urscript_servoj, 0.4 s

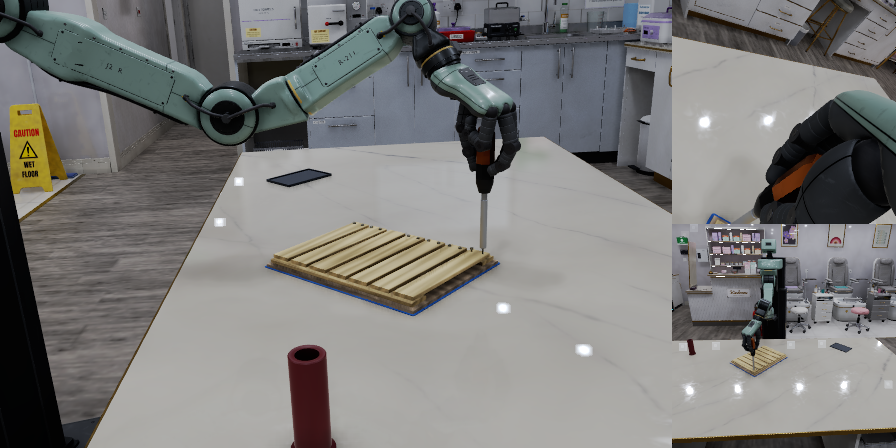R joints -12 56 64 -23 -90 37, 858 100 181, 2 2 -100, 86 -51 0, 18, tips 20 37 148, 31 73 149, 8 77 149, -13 51 67. Torso joints 510. Base. Camera 870 -999 445, -23 92 -32, 97 22 -5
servoj([-0.2108, 0.9823, 1.1163, -0.4076, -1.5768, 0.6452])
rq_move(214)
set_thumb([0.020, 0.037, 0.148])
set_index([0.031, 0.073, 0.149])
set_middle([0.008, 0.077, 0.149])
set_ring([-0.013, 0.051, 0.067])
set_torso([0.510])
set_base([0.000, 0.000, 0.0000])

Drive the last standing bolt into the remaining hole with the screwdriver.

servoj([-0.2106, 0.9739, 1.1346, -0.4079, -1.5845, 0.6414])
rq_move(247)
set_thumb([0.024, 0.075, 0.131])
set_index([0.028, 0.054, 0.143])
set_middle([0.007, 0.059, 0.140])
set_base([0.000, 0.000, -0.0001])
